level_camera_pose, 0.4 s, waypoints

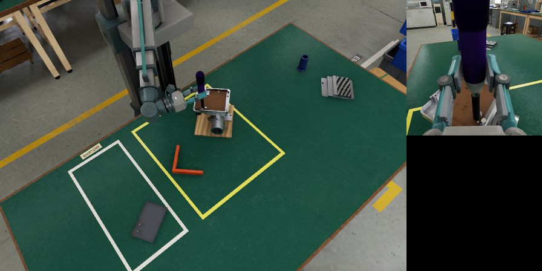R -52 950 838, 91 -7 40, 40 -1 -92, 29. Base. Camera 1185, -4 84 55, 100 5 0
R487738460591493540540499408029 B500500500

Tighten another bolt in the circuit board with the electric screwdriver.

R486738460591493540540500408000
